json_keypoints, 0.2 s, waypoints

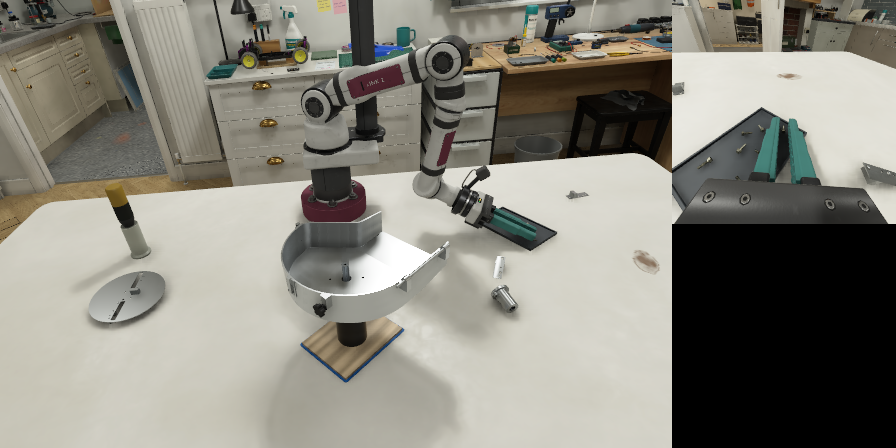R 207 432 24, 37 85 -37, 92 -39 0, 12. Camera 993 50 613, -83 -4 -56, 1 100 -9
{"arm": {"points": [163.0, 329.8, 68.1, 192.0, 438.7, 23.9, 221.7, 426.0, 23.9]}}

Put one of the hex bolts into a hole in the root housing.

{"arm": {"points": [162.7, 328.9, 63.7, 191.8, 437.8, 19.4, 221.5, 425.1, 19.4]}}
